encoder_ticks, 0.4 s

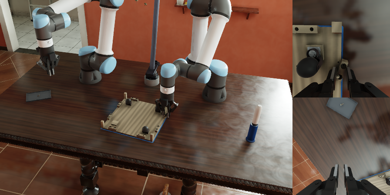R joints -23 -14 113 99 90 -83, 465 -449 276, 0 0 -100, -87 50 0, 11. L joints 19 3 138 141 90 13, 362 170 41, -1 0 -100, 11 99 0, 21. Camera 1724 401 1075, -80 -20 -56, -25 97 1
1783,1886,3332,3171,3072,1099,11,2268,2084,3620,3654,3068,2197,21

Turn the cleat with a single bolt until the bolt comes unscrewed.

1783,1886,3332,3171,3072,1099,11,2267,2084,3620,3653,3070,2197,20
